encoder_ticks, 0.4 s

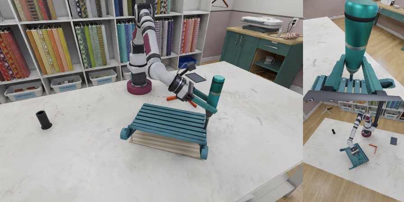R joints 13 43 86 65 62 43, 585 67 218, 55 69 -47, 78 -62 0, 38. Camera 926 -336 564, -75 35 -56, 42 91 0
2191,2541,3032,2790,2757,2532,38

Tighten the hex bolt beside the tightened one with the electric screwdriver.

2191,2542,3032,2790,2758,2532,0
